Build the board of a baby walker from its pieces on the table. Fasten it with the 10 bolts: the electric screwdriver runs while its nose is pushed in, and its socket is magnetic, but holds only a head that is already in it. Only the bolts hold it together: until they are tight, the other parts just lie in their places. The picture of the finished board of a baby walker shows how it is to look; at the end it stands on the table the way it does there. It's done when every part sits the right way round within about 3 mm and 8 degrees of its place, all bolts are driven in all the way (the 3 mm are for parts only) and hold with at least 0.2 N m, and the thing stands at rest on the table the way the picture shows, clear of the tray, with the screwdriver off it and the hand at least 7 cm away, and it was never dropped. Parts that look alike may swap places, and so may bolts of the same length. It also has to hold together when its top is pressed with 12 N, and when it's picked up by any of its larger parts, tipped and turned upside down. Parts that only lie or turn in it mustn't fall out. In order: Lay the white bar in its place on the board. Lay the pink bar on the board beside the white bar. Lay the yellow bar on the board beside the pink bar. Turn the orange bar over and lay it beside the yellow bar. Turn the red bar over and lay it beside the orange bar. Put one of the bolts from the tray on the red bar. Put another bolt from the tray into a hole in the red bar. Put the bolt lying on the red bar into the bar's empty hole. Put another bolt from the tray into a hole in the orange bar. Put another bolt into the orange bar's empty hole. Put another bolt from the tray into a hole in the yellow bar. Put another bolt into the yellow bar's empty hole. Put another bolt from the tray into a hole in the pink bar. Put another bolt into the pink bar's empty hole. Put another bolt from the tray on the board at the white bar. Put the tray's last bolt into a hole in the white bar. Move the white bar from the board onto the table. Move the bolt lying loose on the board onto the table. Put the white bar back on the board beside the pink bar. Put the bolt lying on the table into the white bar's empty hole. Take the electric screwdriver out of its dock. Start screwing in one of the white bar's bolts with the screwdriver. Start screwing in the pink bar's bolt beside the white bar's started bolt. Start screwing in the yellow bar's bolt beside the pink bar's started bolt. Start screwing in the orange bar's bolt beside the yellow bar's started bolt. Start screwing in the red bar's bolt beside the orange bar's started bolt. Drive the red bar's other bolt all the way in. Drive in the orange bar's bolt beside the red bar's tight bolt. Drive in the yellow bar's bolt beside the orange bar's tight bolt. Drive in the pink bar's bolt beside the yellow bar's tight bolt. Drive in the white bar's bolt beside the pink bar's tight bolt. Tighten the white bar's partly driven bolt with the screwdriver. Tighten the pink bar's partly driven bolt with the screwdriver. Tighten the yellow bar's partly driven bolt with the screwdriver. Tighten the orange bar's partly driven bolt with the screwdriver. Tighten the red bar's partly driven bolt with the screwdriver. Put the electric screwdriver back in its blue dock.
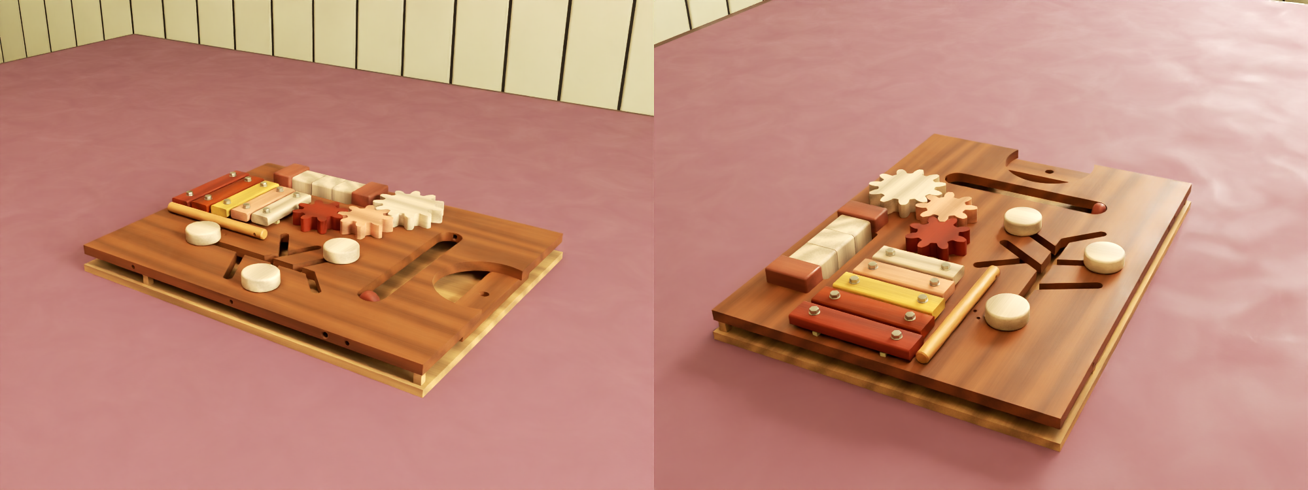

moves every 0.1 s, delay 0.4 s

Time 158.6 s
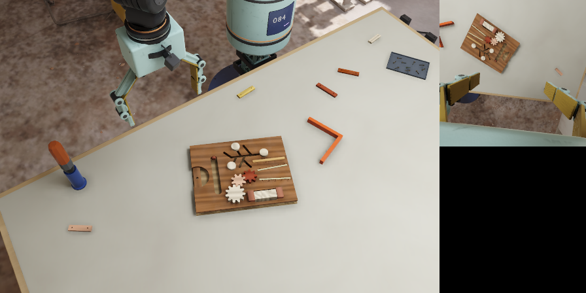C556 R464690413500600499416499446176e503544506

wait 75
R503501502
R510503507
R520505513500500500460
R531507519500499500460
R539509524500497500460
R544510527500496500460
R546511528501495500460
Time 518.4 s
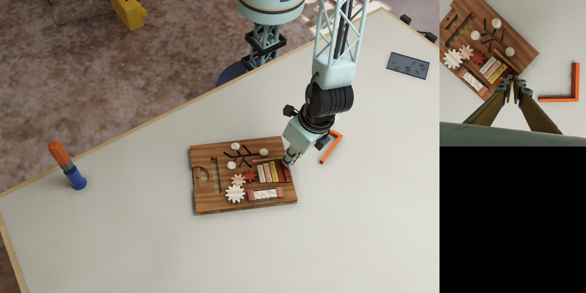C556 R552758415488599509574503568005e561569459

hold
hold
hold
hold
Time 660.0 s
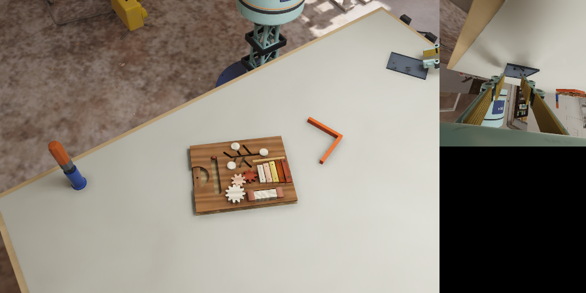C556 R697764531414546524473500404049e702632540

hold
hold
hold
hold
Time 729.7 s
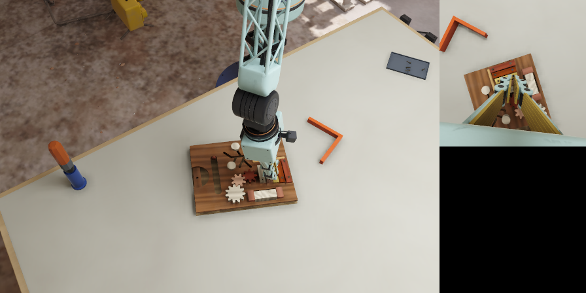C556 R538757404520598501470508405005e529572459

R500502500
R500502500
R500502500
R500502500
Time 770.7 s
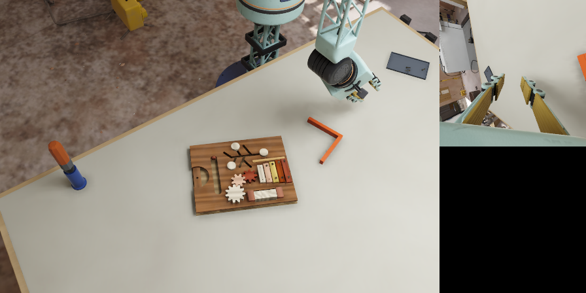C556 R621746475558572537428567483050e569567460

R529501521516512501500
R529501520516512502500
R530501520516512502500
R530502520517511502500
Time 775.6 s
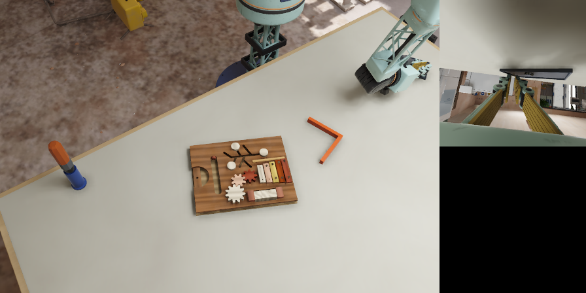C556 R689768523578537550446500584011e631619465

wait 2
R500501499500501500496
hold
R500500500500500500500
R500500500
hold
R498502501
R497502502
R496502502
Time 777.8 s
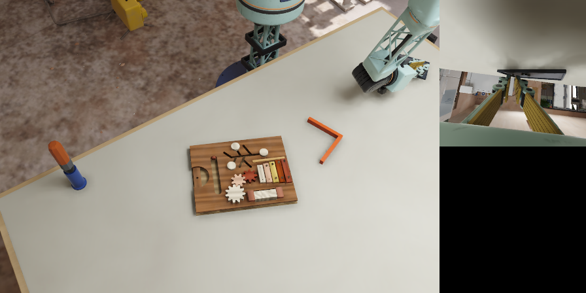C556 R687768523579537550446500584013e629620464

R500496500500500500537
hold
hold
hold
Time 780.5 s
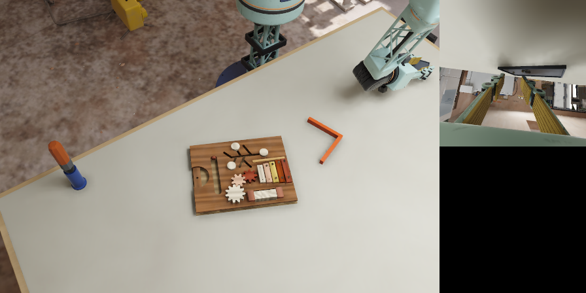C556 R687766523578537550446500584050e629618465

hold
R500502500500499500500
R500503499
R501504499500499500500
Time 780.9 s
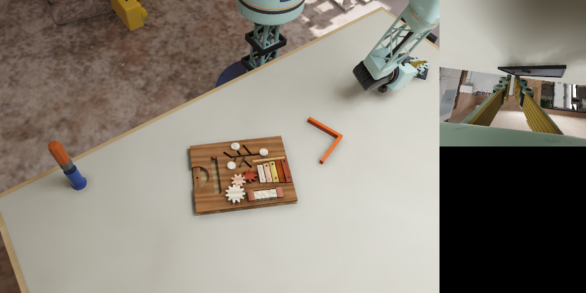C556 R687766523578537550446500584011e629618465

R500505499
R500505499500499500500
R500503499
R501502499
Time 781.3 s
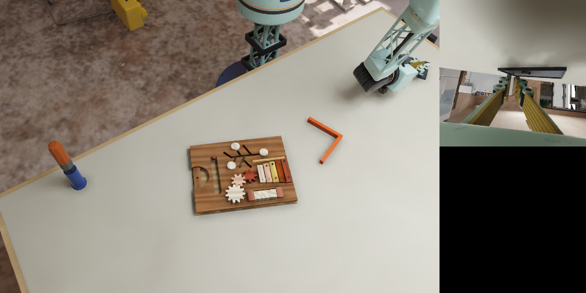C556 R687767523578537551446500584011e629618465

hold
R500501500500500500489
hold
hold
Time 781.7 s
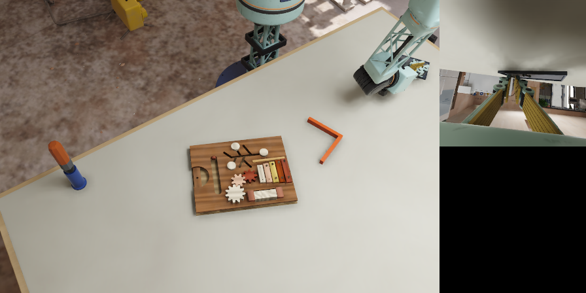C556 R687769523577536552445500583011e629620464

R500501501
hold
hold
hold
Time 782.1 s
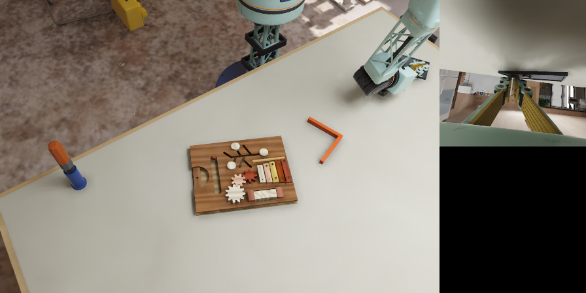C556 R687769523578536552445500583006e629621464

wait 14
R500499500
R500491499
R497481497499500500500
R488471490497499500500
R478467483496498500500
R467471475493497499500
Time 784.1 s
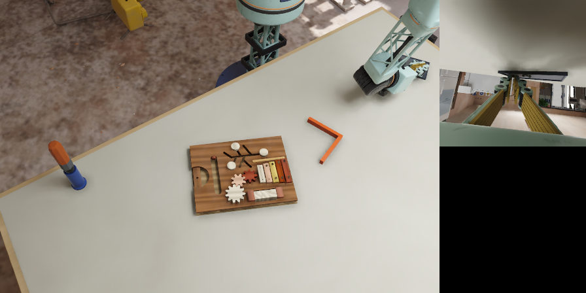C556 R687768523578536552445500583006e629620464

R461479471490495498500
R458487468486494498500
R458493469484493499500
R458495469482492500500
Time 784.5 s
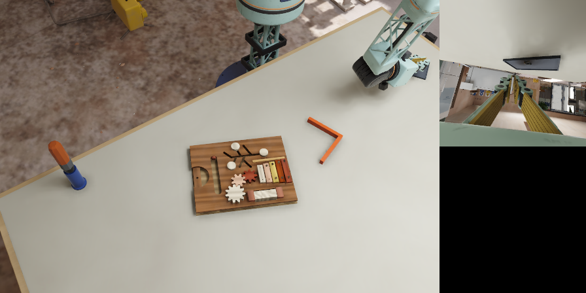C556 R683758519578539550445503583006e624608463

R459497469482491500500
R460498469482491500500
R462499469482491501500
R462500469482491501500
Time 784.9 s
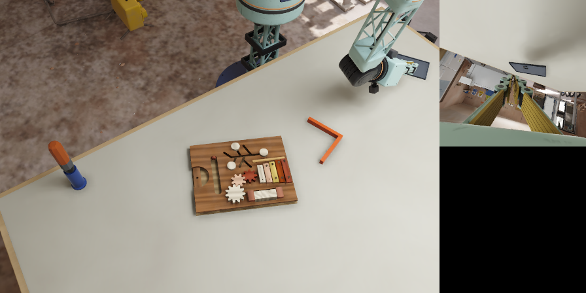C556 R664751505576547546439523576006e605595458

R462500469482490501500
R461499469482490501500
R461499470482489502500
R461499470482489503500
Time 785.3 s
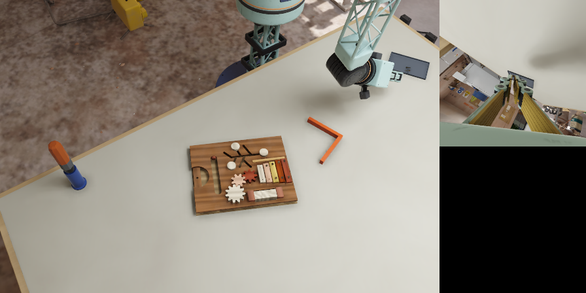C556 R648750493571557542432541561006e590585457

R461500470483489503500
R461499470483489503500
R462498470484488503500
R463498469484487503500
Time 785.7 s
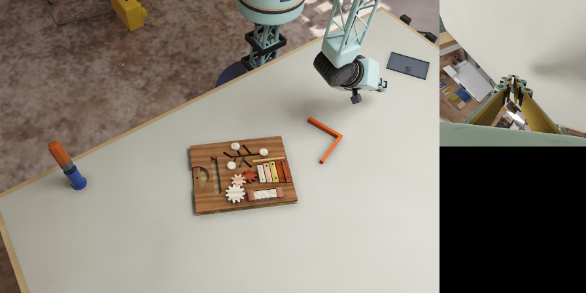C556 R632749480566566536425554538006e576577457

R463499469484487503500
R462501469484487504500
R460501468484487504500
R460499469485487504500
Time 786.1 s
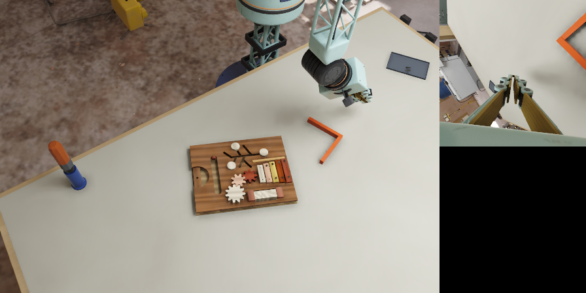C556 R616748468559575529420558513006e566569459

R461499470485487505500
R462500469486486505500
R462500469486486506500
R462501470486486506500
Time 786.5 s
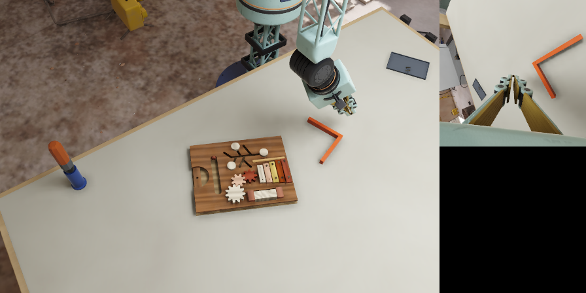C556 R600748456552582523418556486006e557564461

R462501471486486506500
R462501470487485506500
R462500468487485507500
R462499468488485507500
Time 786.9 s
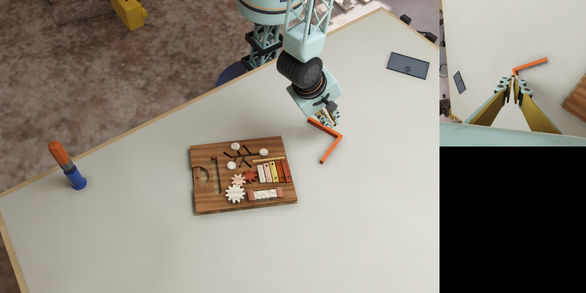C556 R587747445545588517420548463006e549560463

R461500469488485507500
R460501469488485508500
R460502468488485508500
R458503467490486508500
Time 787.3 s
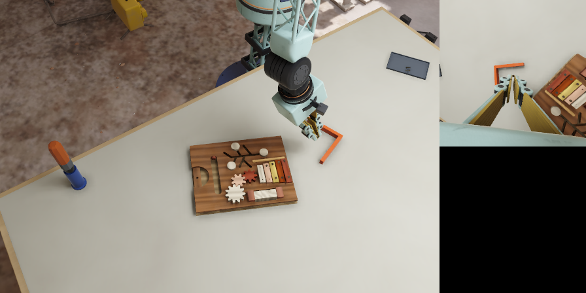C556 R569747432535593508430532437006e543558464

R456505467491487507500
R458509468493490506500
R462511470495493505500
R471515475496497504500
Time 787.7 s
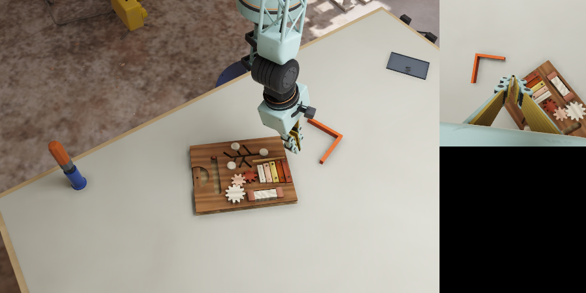C556 R553747419526596501443516419006e537558465

R479517482497499503500
R489518491
R497515496
R500510499
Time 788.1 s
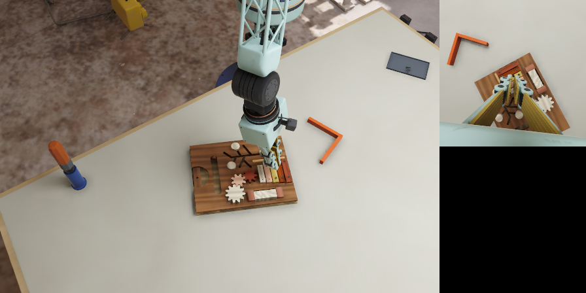C556 R537750407521598497454507412006e529563464

hold
hold
hold
hold
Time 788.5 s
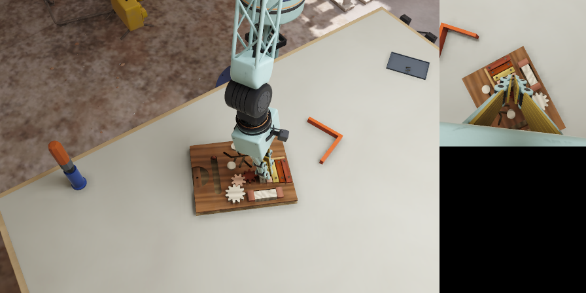C556 R533757404519598495454505411006e526570461

hold
hold
hold
hold
hold
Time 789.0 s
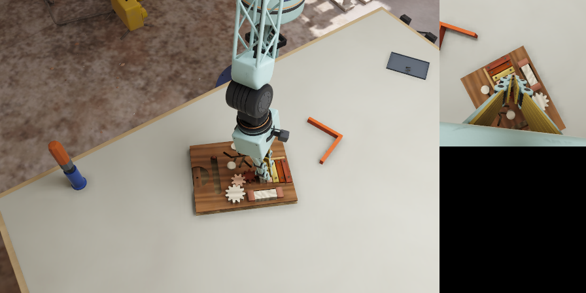C556 R533757404519598495454504411006e527570461

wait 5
R500501501
hold
R500501501
R500501500
hold
R500502500
R500501500
hold
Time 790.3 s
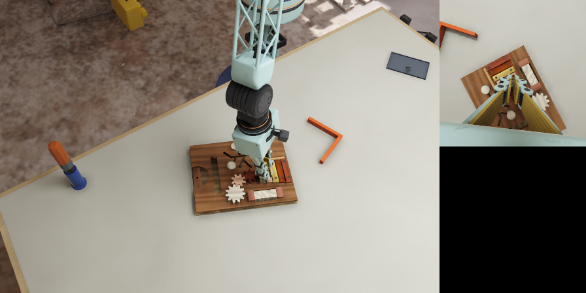C556 R533758404519598495454504411006e526570461

R500500500
R500501500
hold
hold
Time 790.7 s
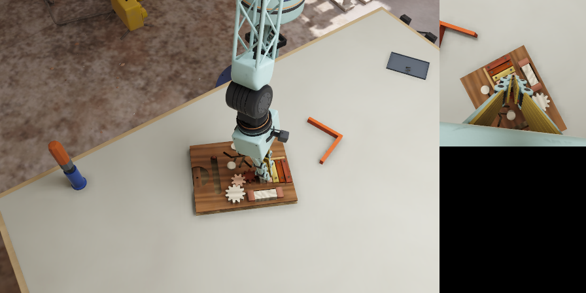C556 R533758404519598495454504411006e526571460

hold
hold
R500501500
hold
hold
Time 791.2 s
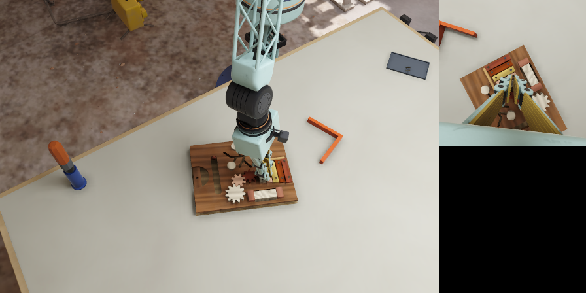C556 R533758404519598495454504411006e526571460

R500501500
hold
hold
R500501500
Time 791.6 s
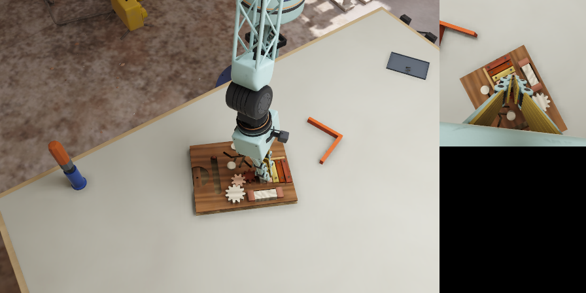C556 R533759404519598495454504411006e526571460

hold
hold
hold
R500501500
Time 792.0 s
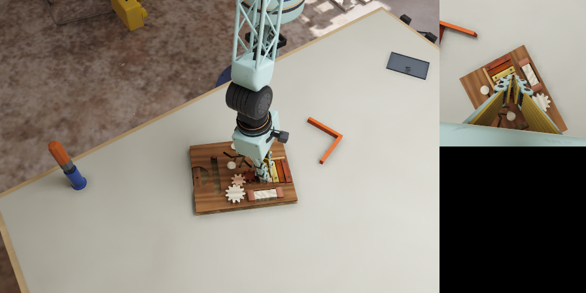C556 R533759404519598495454504411006e526571460

hold
hold
hold
hold
hold
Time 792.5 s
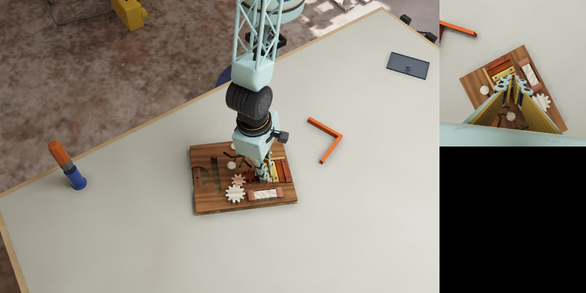C556 R533759404519598495454504411006e526571460

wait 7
R500500500500500500514
R500500500500500500505
hold
hold
hold
hold
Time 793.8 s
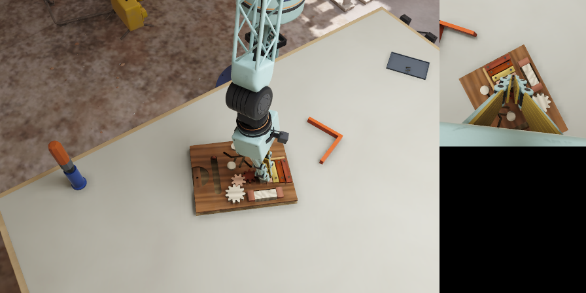C556 R533759404519598495454504411007e526572460

hold
hold
hold
hold
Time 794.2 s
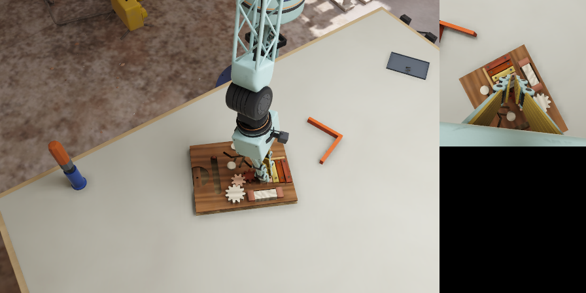C556 R533759404519598495454504411011e526572460

hold
hold
hold
hold
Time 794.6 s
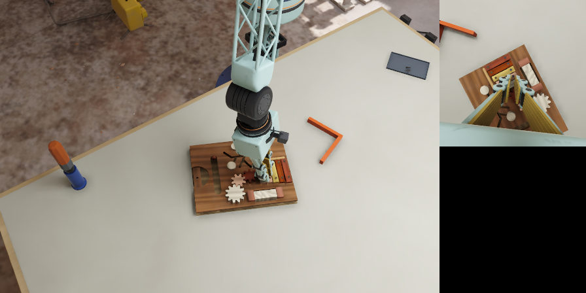C556 R533759404519598495454504411011e526572460

hold
hold
hold
hold
hold
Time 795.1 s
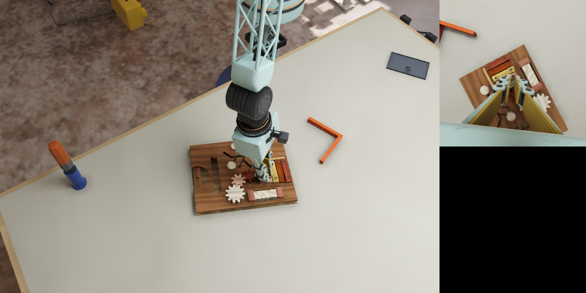C556 R533759404519598495454504411011e526572460

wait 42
R500493501
R502483502500500500539
R510473509500499501500
R521469519501499502500
R534474527501499505500
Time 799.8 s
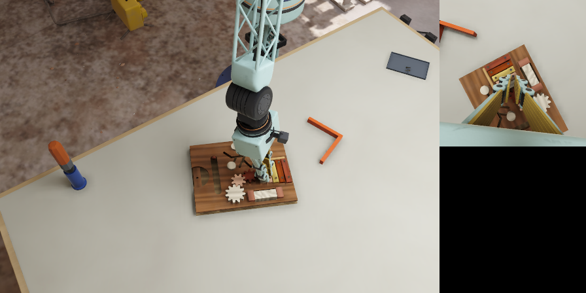C556 R533759404519598495454504411011e526572460

R541481532501498507500
R543489533502497509500
R540492531502497510500
R535495527502497510500
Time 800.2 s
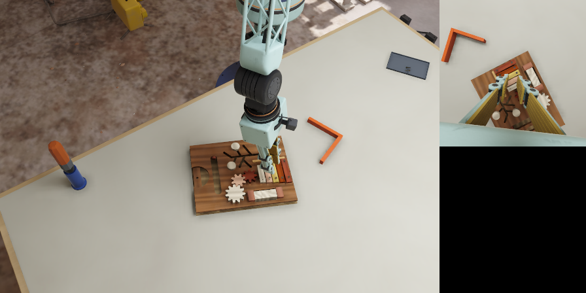C556 R538749409517598495454503411033e530562464

R531498524502497510500
R527500523503497509500
R526500522503498508500
R527499521502498508500
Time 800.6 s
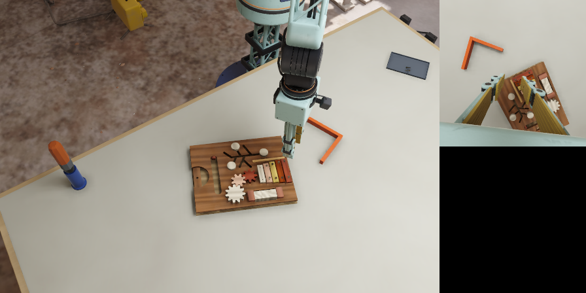C556 R555744421505600495457498410050e549551468

R529500522502498509500
R534500525502497511500
R537501529502497512500
R541501532502497513500
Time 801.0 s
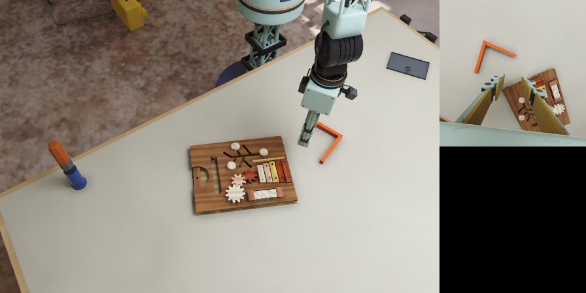C556 R567743431494600497460495408050e565548470

R543501534503497514500
R544501536503497514500
R545501537504497514500
R545501538504496514500
